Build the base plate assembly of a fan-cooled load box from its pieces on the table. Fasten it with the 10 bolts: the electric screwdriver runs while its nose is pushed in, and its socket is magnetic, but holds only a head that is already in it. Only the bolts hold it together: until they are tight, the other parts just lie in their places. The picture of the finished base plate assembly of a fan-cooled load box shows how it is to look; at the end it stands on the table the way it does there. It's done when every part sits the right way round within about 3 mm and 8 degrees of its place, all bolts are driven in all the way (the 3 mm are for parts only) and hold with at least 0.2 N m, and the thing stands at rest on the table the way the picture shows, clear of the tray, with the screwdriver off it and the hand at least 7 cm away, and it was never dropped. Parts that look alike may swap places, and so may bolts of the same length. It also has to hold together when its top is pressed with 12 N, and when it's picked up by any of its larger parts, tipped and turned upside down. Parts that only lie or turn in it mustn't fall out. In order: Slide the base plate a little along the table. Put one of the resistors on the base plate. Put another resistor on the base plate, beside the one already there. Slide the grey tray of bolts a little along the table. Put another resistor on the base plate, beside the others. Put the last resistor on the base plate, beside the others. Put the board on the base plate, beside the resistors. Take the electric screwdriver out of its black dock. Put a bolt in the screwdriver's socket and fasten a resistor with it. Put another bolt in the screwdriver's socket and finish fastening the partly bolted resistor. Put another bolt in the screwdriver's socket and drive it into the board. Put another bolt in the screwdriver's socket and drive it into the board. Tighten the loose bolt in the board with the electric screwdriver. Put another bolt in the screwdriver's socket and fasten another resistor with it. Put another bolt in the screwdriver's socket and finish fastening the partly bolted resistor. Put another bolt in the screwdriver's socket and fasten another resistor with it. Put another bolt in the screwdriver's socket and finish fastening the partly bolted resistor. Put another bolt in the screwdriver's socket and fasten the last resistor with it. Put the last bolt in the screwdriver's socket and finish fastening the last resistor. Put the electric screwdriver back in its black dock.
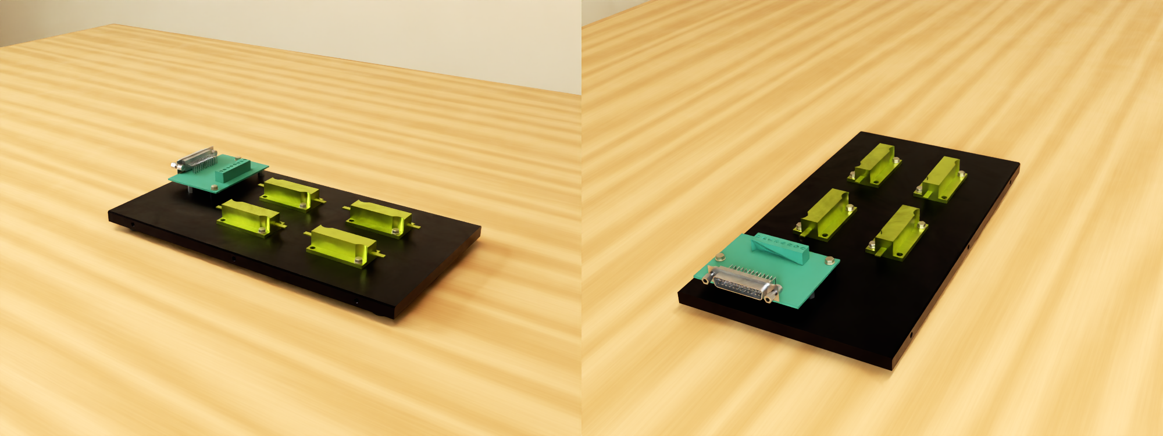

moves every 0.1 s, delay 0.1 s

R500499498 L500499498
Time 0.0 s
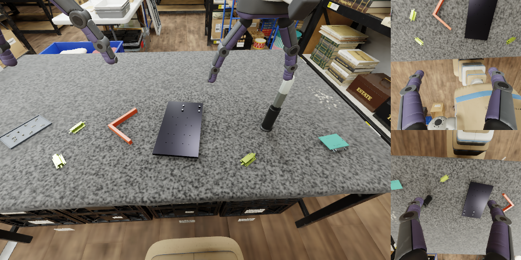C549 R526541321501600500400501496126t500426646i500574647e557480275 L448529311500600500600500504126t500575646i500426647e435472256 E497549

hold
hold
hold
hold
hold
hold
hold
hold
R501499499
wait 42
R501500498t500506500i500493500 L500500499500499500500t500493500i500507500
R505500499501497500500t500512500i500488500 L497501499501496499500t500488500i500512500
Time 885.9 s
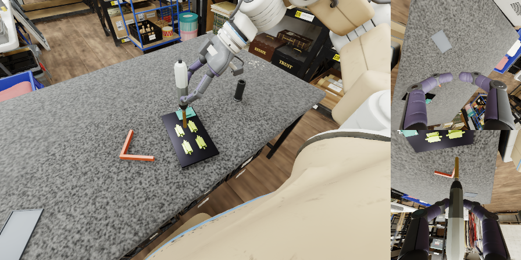C552 R493568334435576489519501402020t500482646i500519645e587535340 L370538252479594527412470537010t500514630i500487631e393485182 E463552

R524499527500515500500
R530499533500518500500
R533500538500520500500
R533500540500521500500
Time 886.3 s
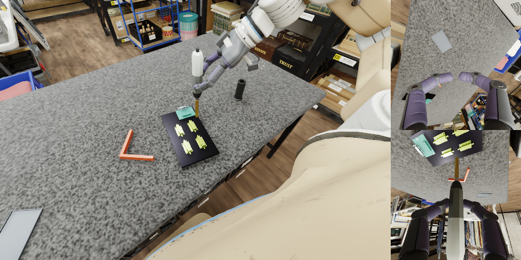C552 R504568347435576503496501400020t500482646i500519645e597534334 L370538252479594527412470537010t500514630i500487631e393484182 E463552

R533500541500522500500
R534500541500522500500
R534500541501522500500
R533501541501522500500
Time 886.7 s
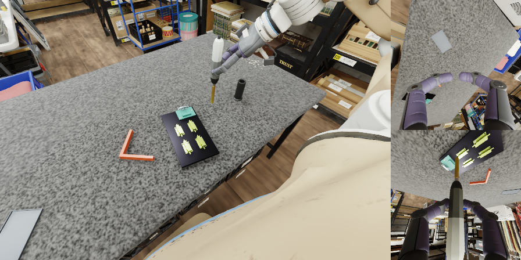C552 R519569365438575523465500406020t500482646i500519645e605535327 L370538252479594527412470537010t500514630i500487631e393484182 E463552

R534501542500522500500
R533500541500522500500
R533499541501522500500
R534497543501523500500
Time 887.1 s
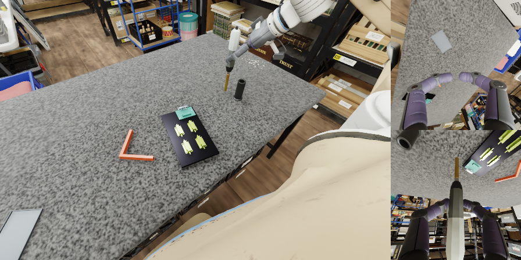C552 R533571384449575541438500422020t500482646i500519645e608535324 L370538252479594527412470537010t500514630i500487631e393484182 E463552

R533497542500523500500
R532498540500522500500e492498508
R530501537501520500500
R527503532501518499500
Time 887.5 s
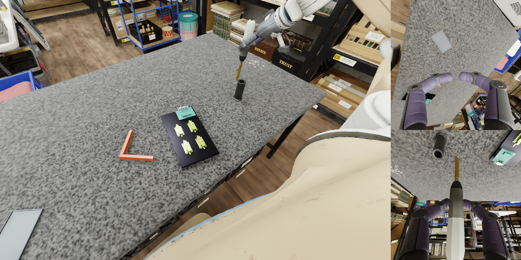C552 R548572402463575554416499446020t500482646i500519645e606536326 L369538252479594527412470536010t500514630i500487631e393485182 E463552

R521505525501515499500
R514505519501511500500
R508505512501507500500
R502504504
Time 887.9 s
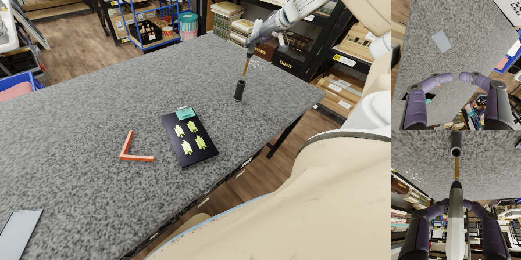C552 R557575413475575561407499463020t500482646i500519645e603536328 L369539252479594527412470537010t500514630i500487631e392485182 E463552

R500502499
hold
R499497499
hold
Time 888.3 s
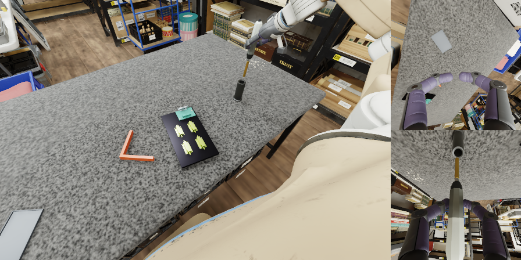C552 R557577414476575561407499464020t500482645i500519645e603537329 L369539252479594527412470537010t500514630i500487631e392485182 E463552

hold
Rt500533482
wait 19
Ri500454469
hold
hold
hold
R500499498
R500501498
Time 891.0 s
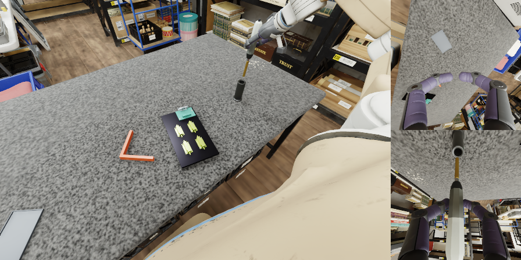C552 R557577414476575561407499464020t500482646i500518645e603537329 L369539252479594527412470537010t500514630i500487631e392485182 E463552

R500503497499500500500
R499506497
R499511498
R499516498500500499500
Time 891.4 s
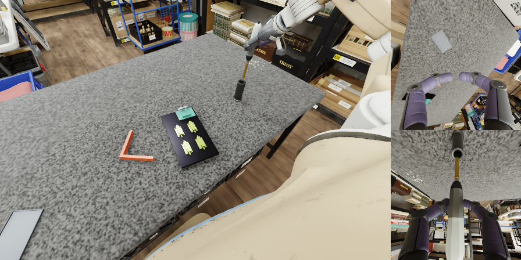C552 R557579414476576561407499464020t500482646i500518645e603537329 L369539252479594527412470537010t500514630i500487631e392485182 E463552

R500520498
R500523498
R500525498500500500500
R500525498
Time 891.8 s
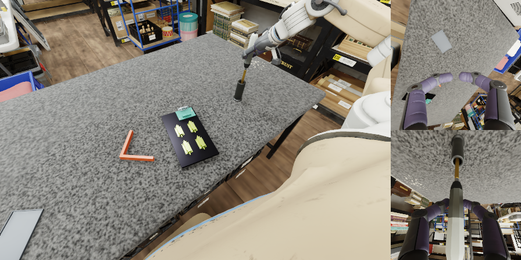C552 R557588414477576560407500464020t500482646i500518645e604539328 L370539252479594527412470537010t500514630i500487631e392485182 E463552

R500524498
R500523498
R500518498
R500513498
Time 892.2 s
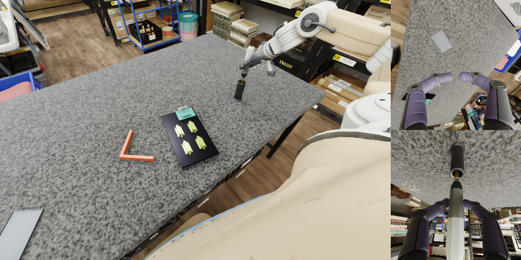C552 R557600414477576560407500464020t500482646i500518645e604540327 L369539252479594527412470537010t500514630i500487631e392485182 E463552

R500508498
R500504498
R500500498
hold
